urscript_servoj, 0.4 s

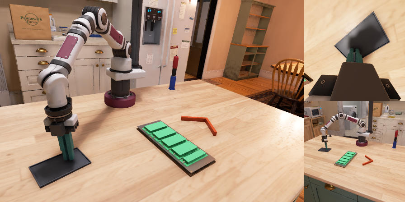R joints 48 58 73 -9 59 -34, 349 -353 20, 5 7 -100, -55 -83 -9, 6. Camera 863 -447 431, -73 56 -39, 58 81 9
servoj([0.8345, 1.0115, 1.2753, -0.1612, 1.0217, -0.5969])
rq_move(236)

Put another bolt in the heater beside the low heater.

servoj([0.8193, 1.0228, 1.2384, -0.2101, 1.0747, -0.8545])
rq_move(255)
